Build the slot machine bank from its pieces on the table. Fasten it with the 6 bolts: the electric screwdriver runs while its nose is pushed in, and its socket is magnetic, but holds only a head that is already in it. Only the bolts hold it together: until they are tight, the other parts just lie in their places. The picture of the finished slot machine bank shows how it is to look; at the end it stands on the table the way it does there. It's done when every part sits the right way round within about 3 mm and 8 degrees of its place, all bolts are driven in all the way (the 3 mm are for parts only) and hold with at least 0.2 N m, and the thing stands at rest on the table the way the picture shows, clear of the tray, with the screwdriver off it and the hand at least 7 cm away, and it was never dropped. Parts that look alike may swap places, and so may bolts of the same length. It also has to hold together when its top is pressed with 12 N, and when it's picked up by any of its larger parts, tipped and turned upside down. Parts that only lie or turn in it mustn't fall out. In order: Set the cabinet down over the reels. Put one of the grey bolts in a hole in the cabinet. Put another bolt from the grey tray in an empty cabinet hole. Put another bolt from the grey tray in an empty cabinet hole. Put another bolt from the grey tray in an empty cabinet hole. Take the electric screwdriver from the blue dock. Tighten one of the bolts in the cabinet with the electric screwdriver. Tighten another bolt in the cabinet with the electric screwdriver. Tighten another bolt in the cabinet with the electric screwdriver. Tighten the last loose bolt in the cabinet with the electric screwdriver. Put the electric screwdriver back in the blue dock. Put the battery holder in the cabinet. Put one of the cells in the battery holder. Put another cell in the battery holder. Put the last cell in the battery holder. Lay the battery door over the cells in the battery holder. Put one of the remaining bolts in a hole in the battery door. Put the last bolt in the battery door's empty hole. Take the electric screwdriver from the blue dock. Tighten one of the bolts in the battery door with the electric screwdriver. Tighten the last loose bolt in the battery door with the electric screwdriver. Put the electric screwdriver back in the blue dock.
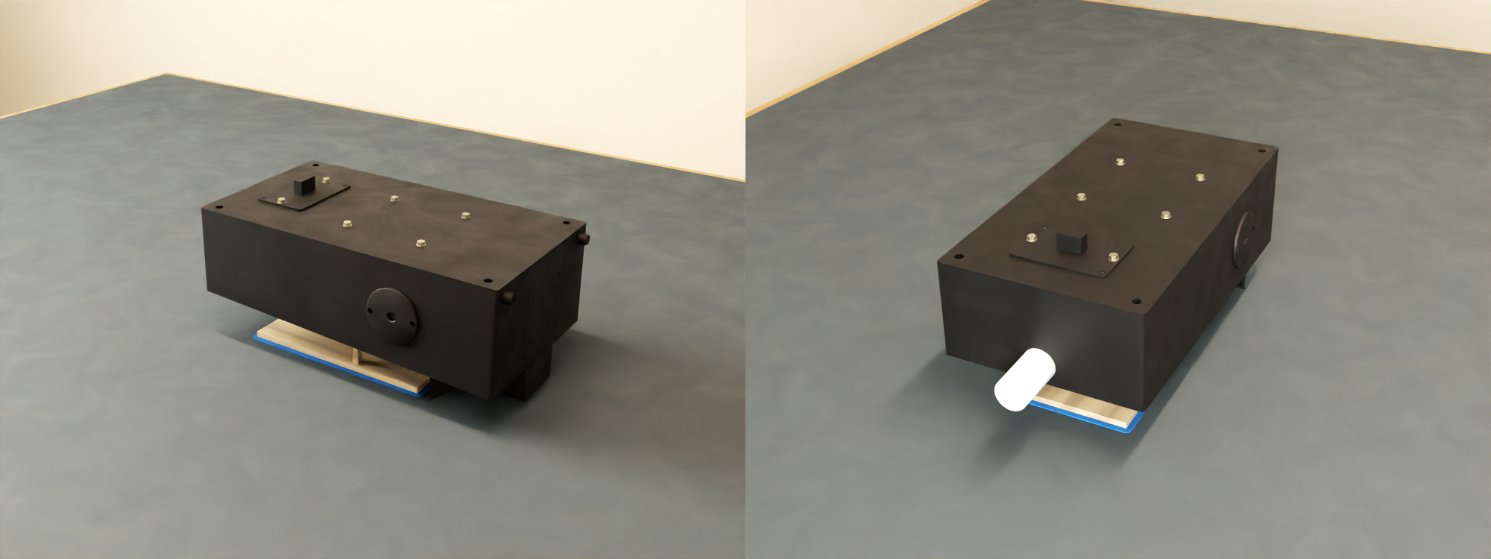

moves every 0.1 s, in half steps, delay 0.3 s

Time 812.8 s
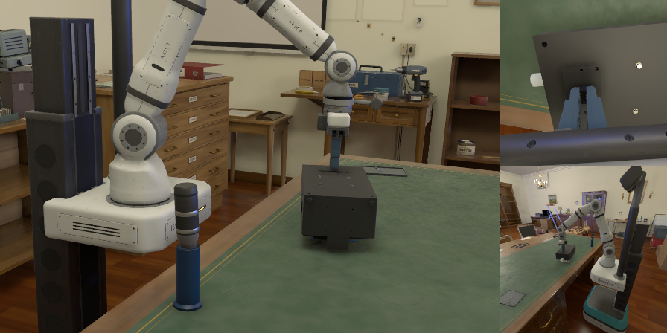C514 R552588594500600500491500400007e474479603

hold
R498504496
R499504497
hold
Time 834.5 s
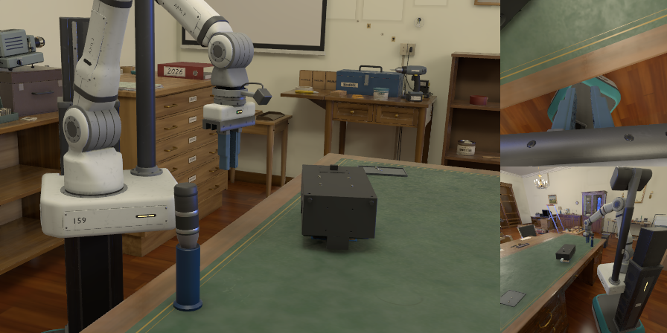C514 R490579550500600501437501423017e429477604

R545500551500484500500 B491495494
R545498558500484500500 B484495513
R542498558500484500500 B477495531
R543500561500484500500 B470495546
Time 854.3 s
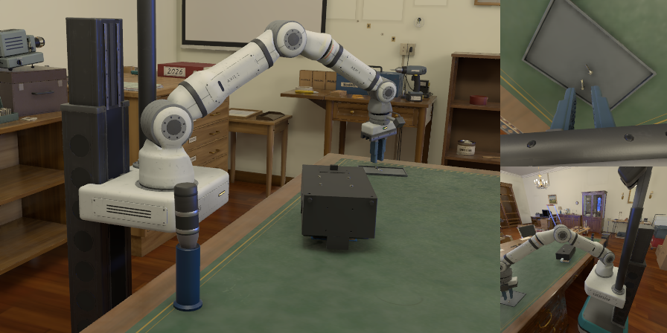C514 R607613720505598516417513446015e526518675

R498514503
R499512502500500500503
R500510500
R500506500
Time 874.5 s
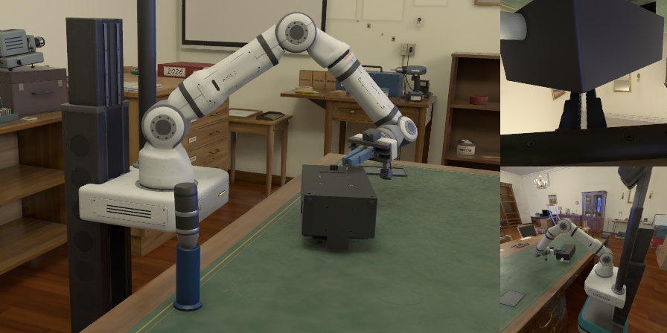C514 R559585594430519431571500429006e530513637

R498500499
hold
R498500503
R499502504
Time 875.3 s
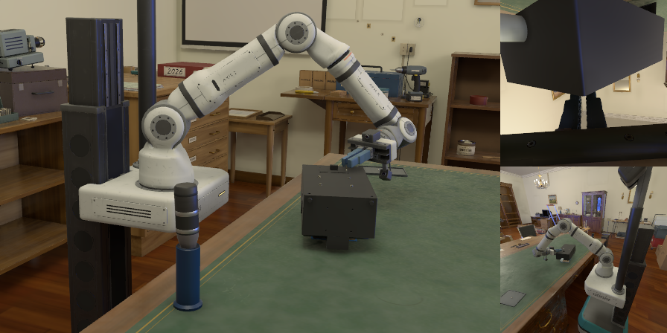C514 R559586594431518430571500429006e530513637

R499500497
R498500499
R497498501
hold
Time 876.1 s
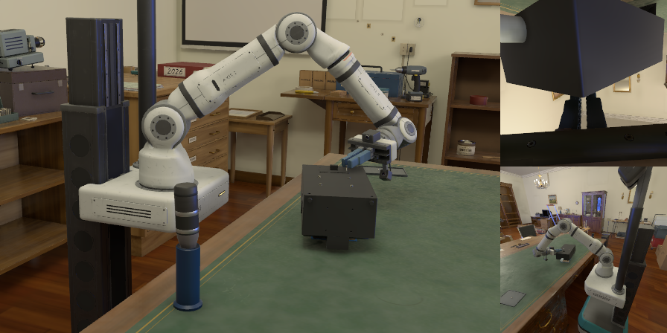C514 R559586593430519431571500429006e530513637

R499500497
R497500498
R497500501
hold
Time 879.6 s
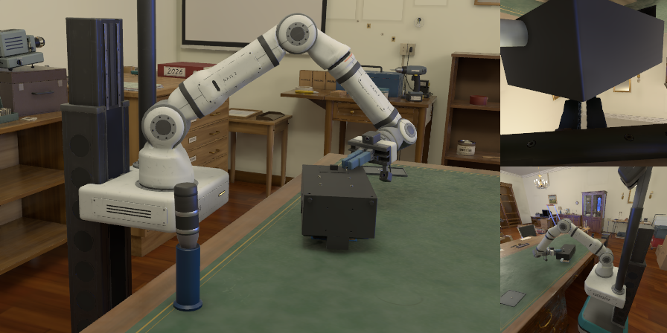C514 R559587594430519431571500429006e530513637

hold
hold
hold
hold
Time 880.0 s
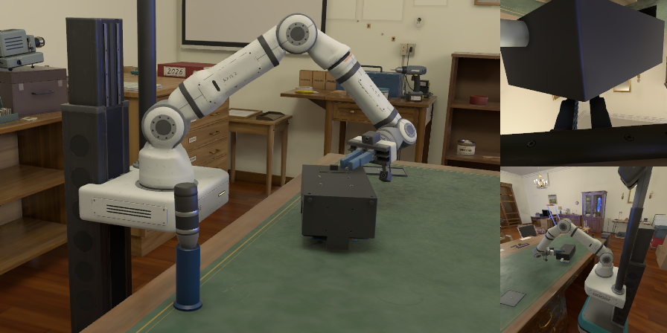C514 R559587594430519431571500429013e530513637

hold
hold
hold
hold
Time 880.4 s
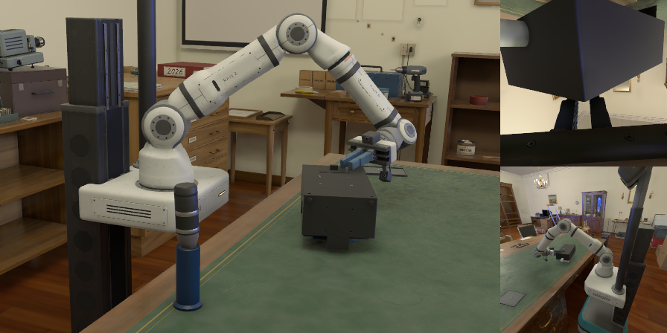C514 R559587594430519431571500429013e530513637

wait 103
R500498500
R502488504
R506474512
R516474540502502497500
R526484571503506492504
R530500591503510485500
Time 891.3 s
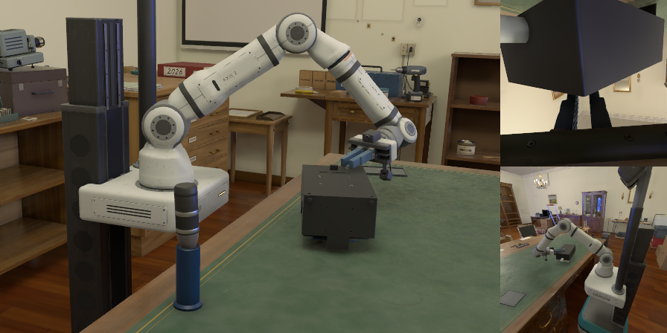C514 R560584595430519431571500429013e530512638

R528510594504516476500
R526514586505520472500
R526514576506520470500
R525514570507520468500
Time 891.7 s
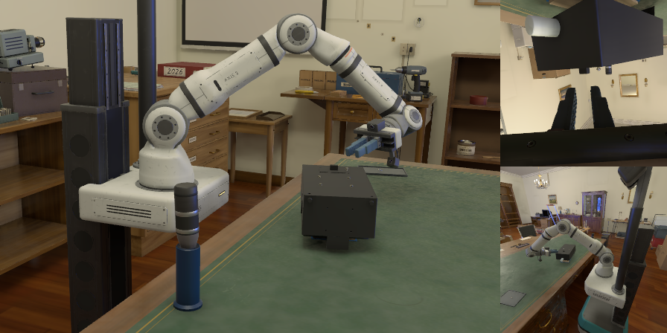C514 R565583609429526435567496426017e531514643

R526512571508522467500
R526512571507522468500
R526516571507520468505
R525518570507520468500
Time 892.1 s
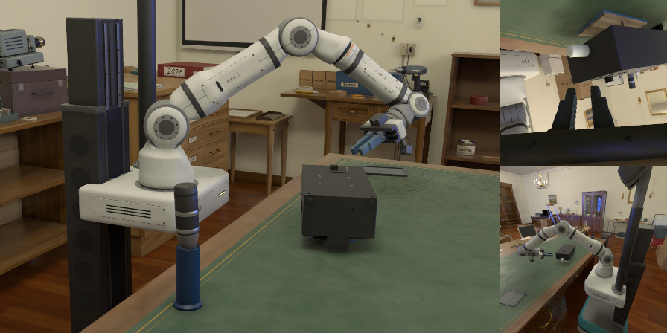C514 R572586626428544446553485416017e532516649

R525516570507522468500
R526516569507522468500
R526516571507520468500
R526518569507520468500
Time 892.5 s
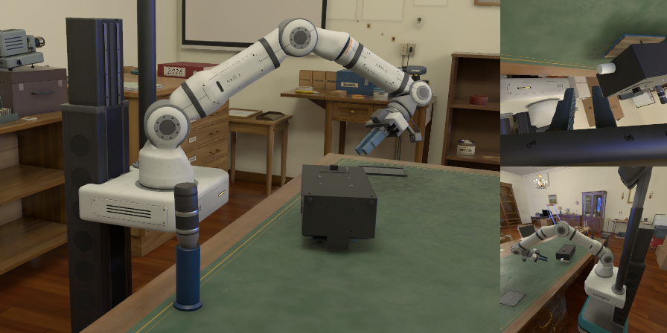C514 R578589643434565461532478408022e531516653

R527520567505520467500
R527518567505520467500
R527516570507520468500
R527514570508520467500
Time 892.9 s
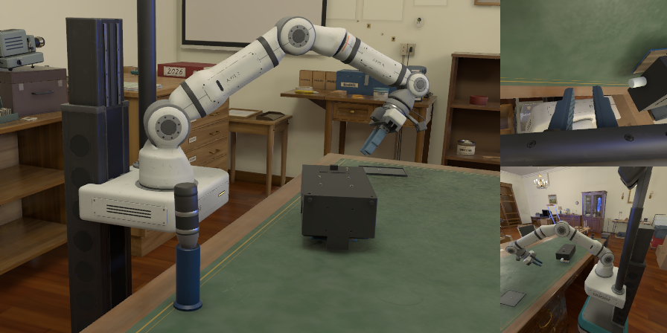C514 R584593655444578471515476404022e530515656

R528514568508520467505
R528512568507520468500
R528514568507520468503
R527512567507520468500
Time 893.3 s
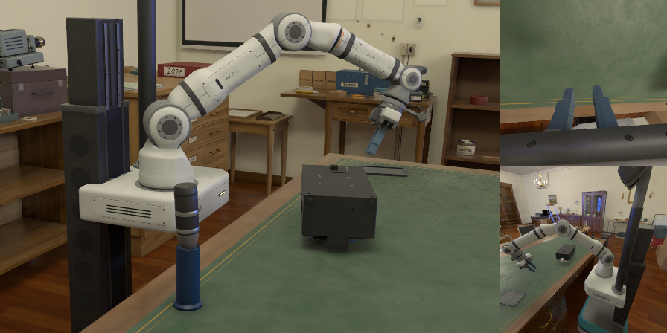C514 R590596670461590482495478403022e528513659

R527510567507520468500
R530514569507520468500
R533520571508520467500
R537524581507518468500
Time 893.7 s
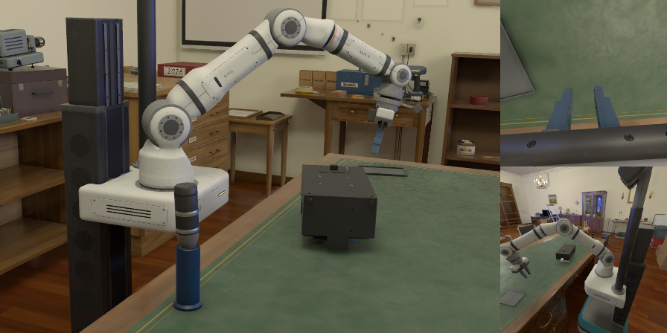C514 R597599686483598491474486404025e524510665

R539526592506516473500
R536532588504512481505
R531536572502506489500
R520536545502502494500
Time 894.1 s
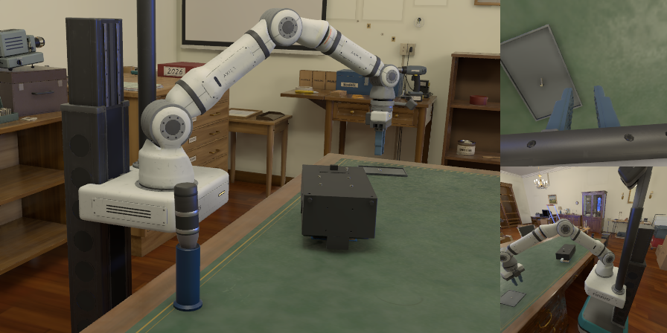C514 R605604703504600496459498409025e523512672

R507532522
R500518507501500498504
R499508502500500500497
hold
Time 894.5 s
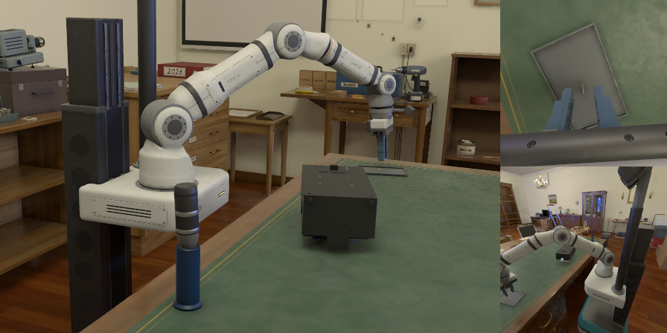C514 R610611713510599496456500410030e526519678

hold
hold
hold
hold
hold
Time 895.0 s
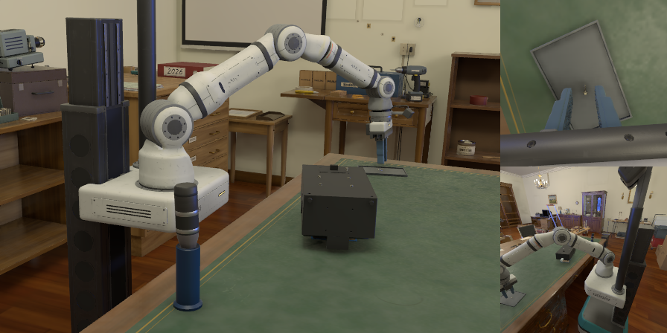C514 R610612714510599496456501410027e526521679

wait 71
R497502501500500500495
R493506503500504500500
R489510505500506500487
R488514504500508500500
R489516502500508500495
R492516502
R493514503500502500500
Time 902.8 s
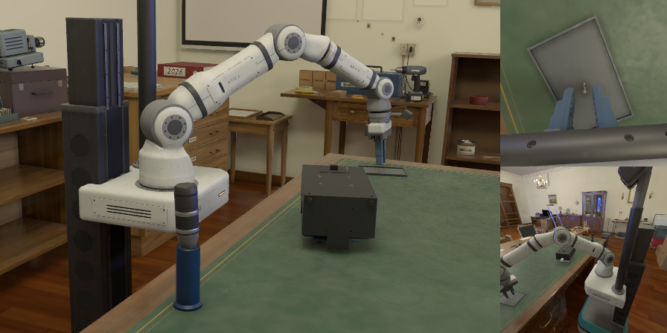C514 R609614714510599496454501411018e526520679

R494512501
R496510499
R498508499
hold
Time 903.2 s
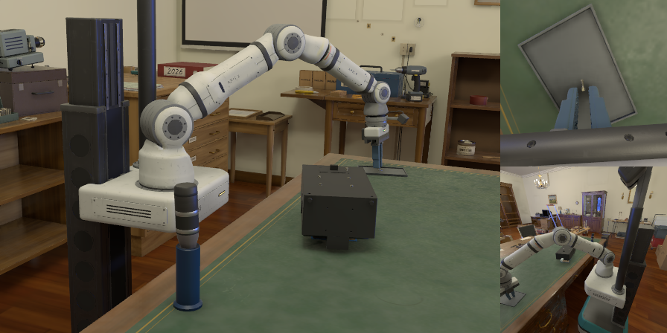C514 R607617715509599495451501413013e526521680

R500502500
R500500500500500500487
hold
R500500500
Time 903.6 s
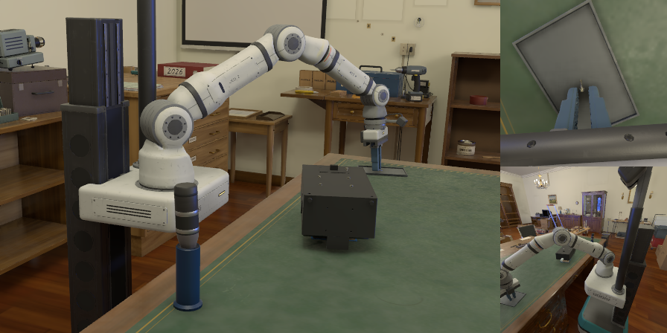C514 R606619715509599495451501413013e526521680

hold
hold
hold
hold
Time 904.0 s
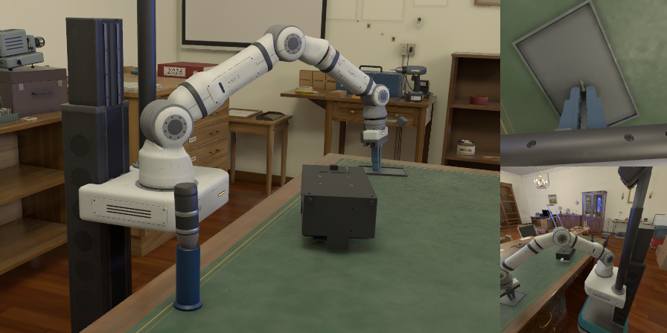C514 R606619715509599495451501413006e526521680

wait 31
R499492497
R497478493
R489464478502502501500
R474456453504504501500
R462454435509510501500
R456460426516518501500
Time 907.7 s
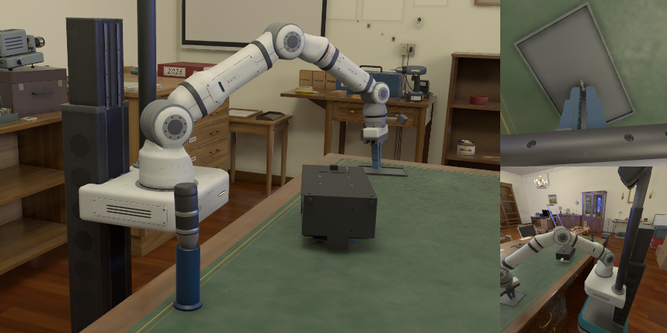C514 R606616714509599495451501413006e525520679

R458470427520524502500
R463476433522528503500
R470478441524528504500
R472482445525528503500
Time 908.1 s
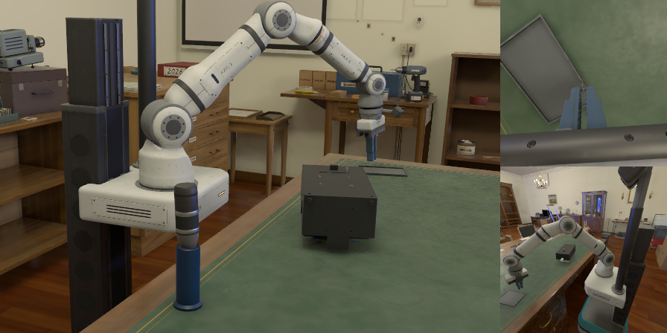C514 R598607700509600504442508419006e518506670

R474482446525528503500
R473482447525528503500
R474484446525528503500
R474484446525528503500
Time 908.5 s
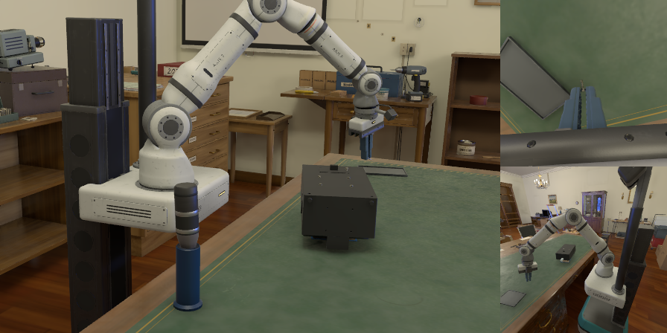C514 R591603688510598519427521435006e511495658

R476484447525528503500
R473484447525528503500
R471482446525528503500
R474478446523528501500
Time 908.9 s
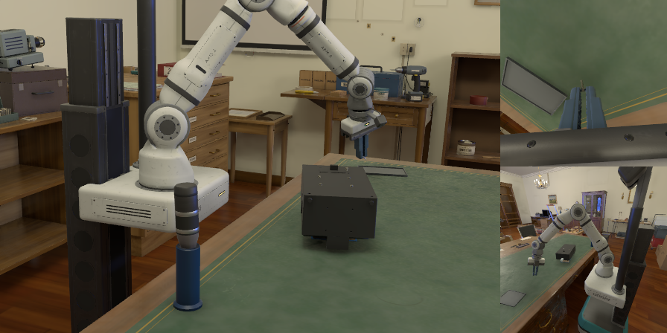C514 R585600677515592535415530457006e504489648

R477478445523528501500
R475482444525526503500
R474484446525526503500
R473484447525528503500
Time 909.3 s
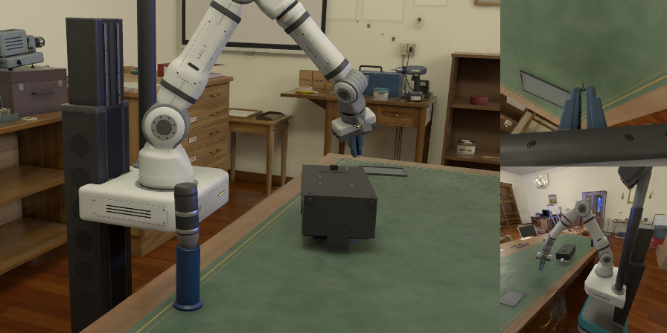C514 R579596665523585547408535482006e497484640

R473482447525528503500
R475482444525528503500
R475484444525528503500
R474486446525528503500
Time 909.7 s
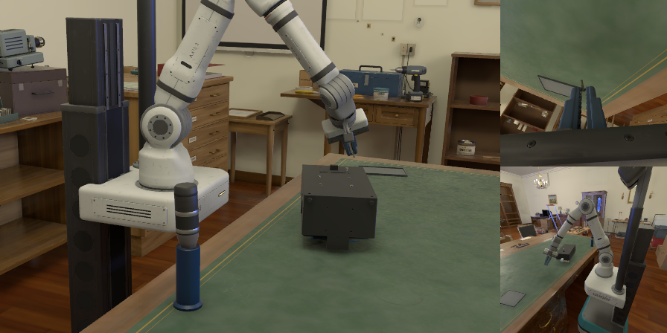C514 R573592654533575556407536507006e491481634

R476486447523528501500
R477484445525528503500
R475482444525528503500
R474482443525528503500
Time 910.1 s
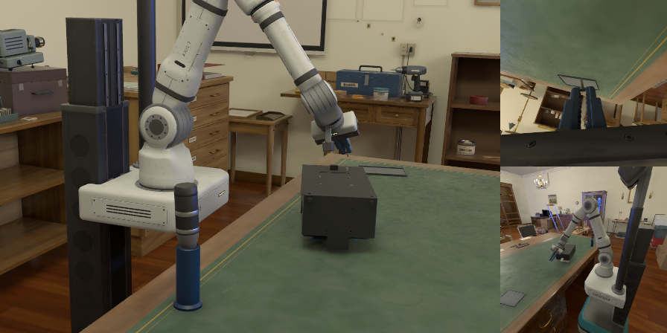C514 R567589642545565561411531533006e485480628

R474482443525528503500
R479484442523528501500
R479484439523528501500
R475484434525528503500
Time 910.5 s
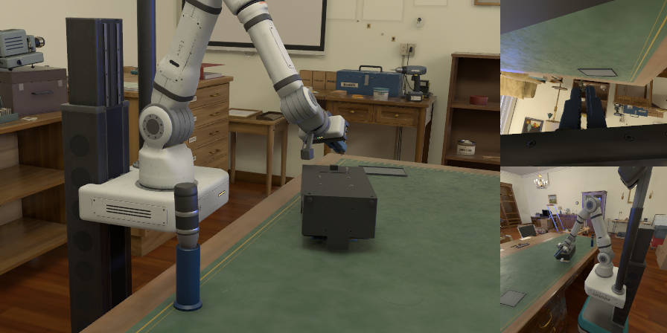C514 R561585630558554562420522556006e480479623

R467484424525526503500
R463484416520524502500
R460488417516520501500
R462496425512512501500
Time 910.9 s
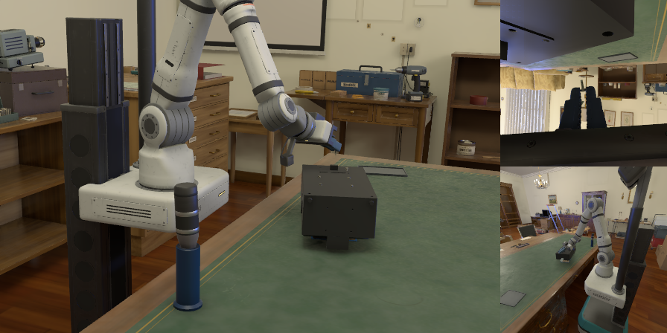C514 R555581617570543557433509574006e476478618

R470508438
R481516460
R489518480
hold
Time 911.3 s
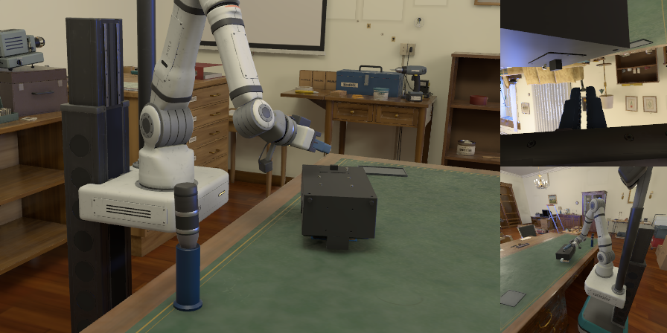C514 R547579600576537553443500582006e472479611

hold
hold
R500500500500502500500
hold
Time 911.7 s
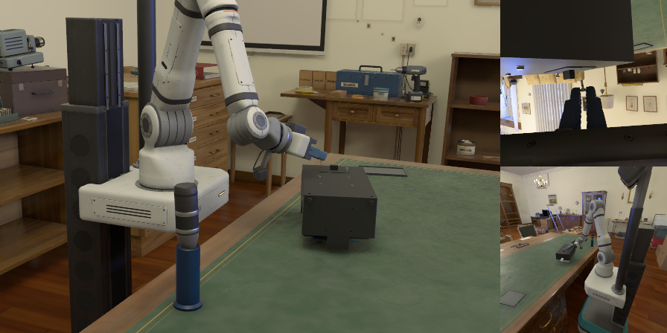C514 R545582596576537553443500582006e473481606

hold
hold
hold
hold
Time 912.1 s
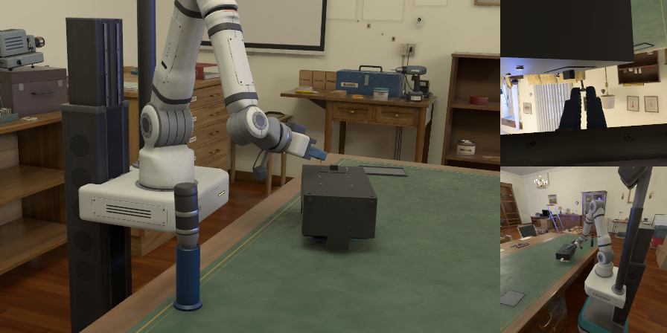C514 R545582596577537552444500583006e472481606

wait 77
R500506500
R502510501
R502512501
R500510500499498502500
R500508500
R502506501
R503504502
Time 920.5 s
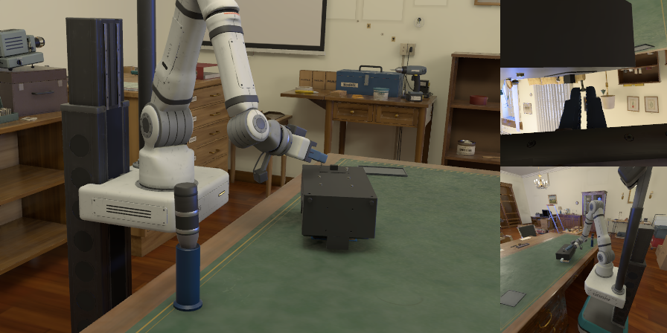C514 R545584596576538552443500582006e474482604

hold
R502502501
R500502500
hold
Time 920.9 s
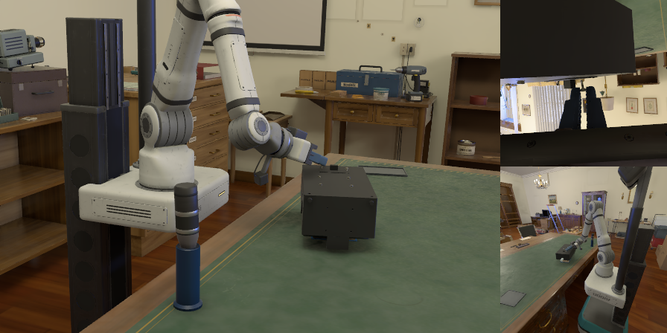C514 R545585596576538553443500582006e474482604

R499500502
R501498503
R503498499
hold
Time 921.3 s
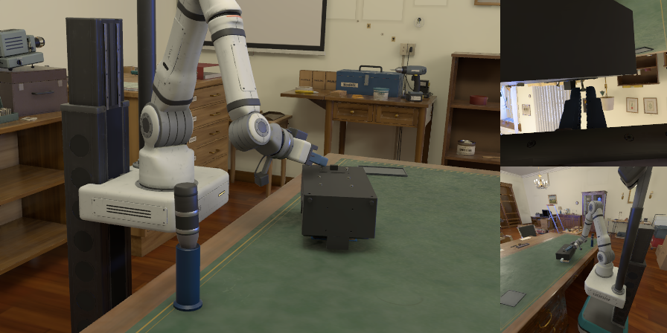C514 R545586596576538553443500582006e475483604

R499502497
R497502498
R497500498
R496502499
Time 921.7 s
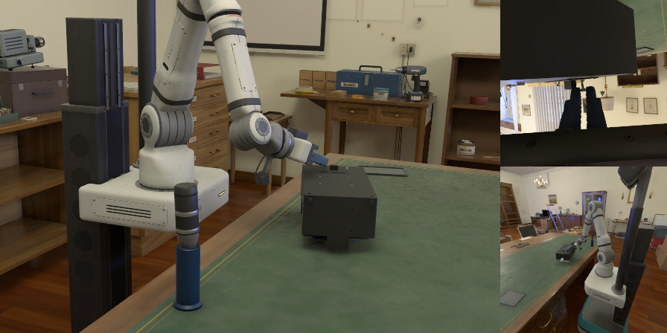C514 R546586596576538553443500582006e475483604

R498502503
hold
R503502502
R503500499
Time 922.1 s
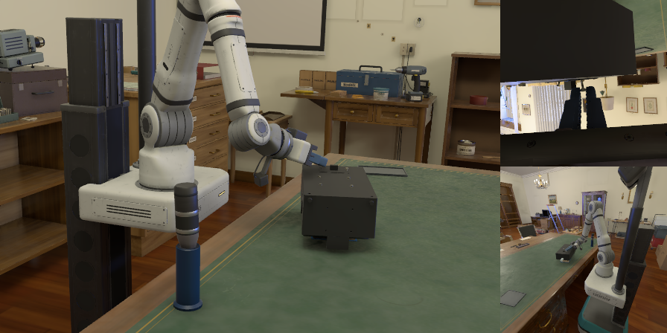C514 R545586596576538553443500582006e475483603

R502500497
R501500496
R499500494
R498500496
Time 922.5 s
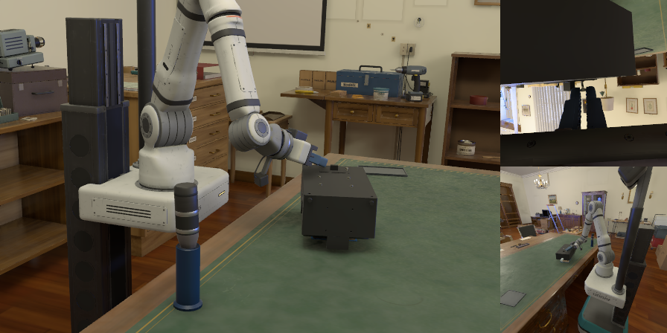C514 R545586596576538553443500582006e475483603

R499502497
R500502500
R502500501
R503500499
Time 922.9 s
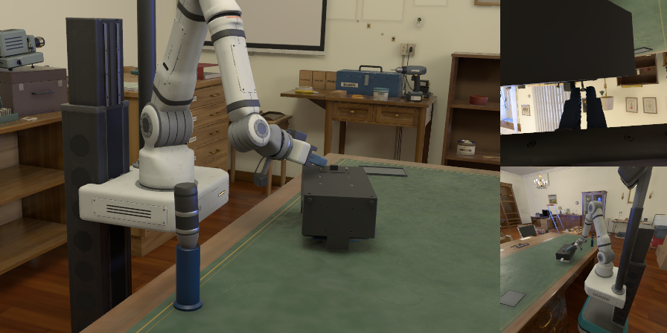C514 R545586596576538553443500582006e475483603

hold
hold
R501500498
R501502498
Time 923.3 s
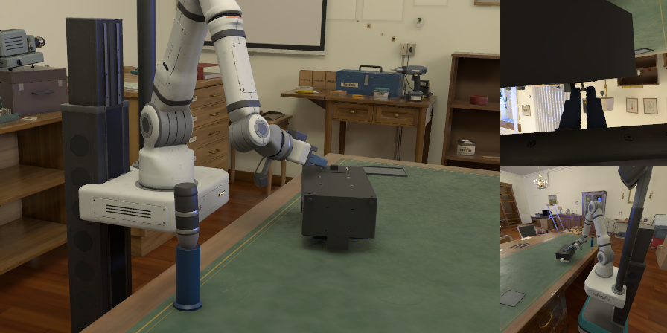C514 R545587596576538553443500582006e475483603

hold
R501502498
hold
hold
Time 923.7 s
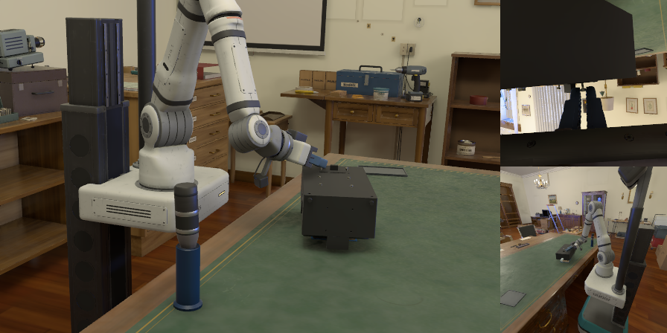C514 R545587596576538553443500582006e475483603

hold
hold
hold
hold
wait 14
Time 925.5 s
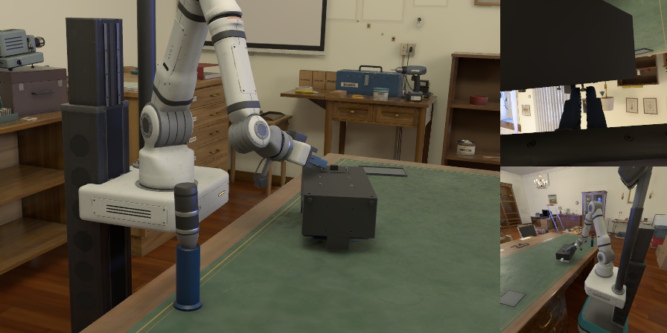C514 R545587596576538553443500582006e475483602

hold
hold
R501500498498502499514
R501500498500502500507
R501500498500500500500
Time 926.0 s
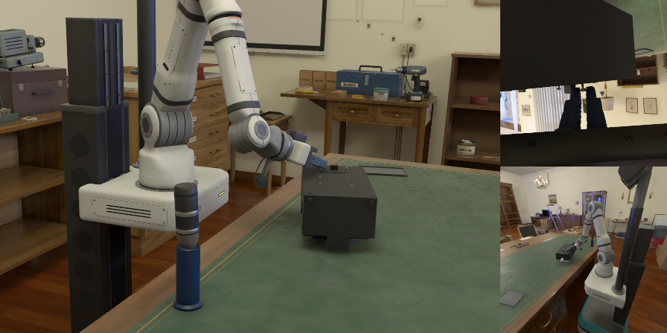C514 R545587596576538553443500582006e475483602

hold
R500500500
hold
hold
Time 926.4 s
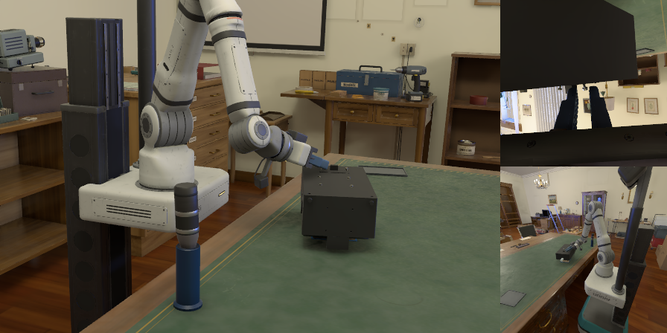C514 R545587596576538553443500582013e475483602

hold
hold
hold
hold
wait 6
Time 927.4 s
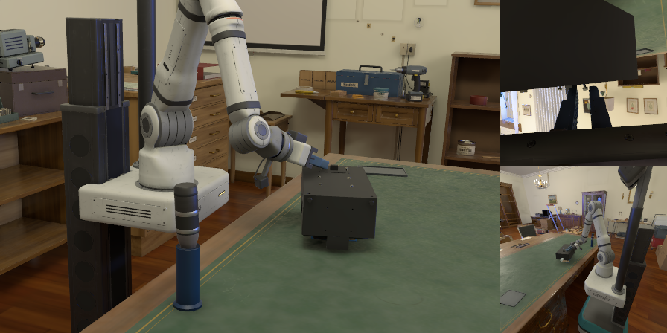C514 R545587596576538553443500582013e475483602

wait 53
R500498500
R498484496
R492468490500500500504
R478460468497500501500
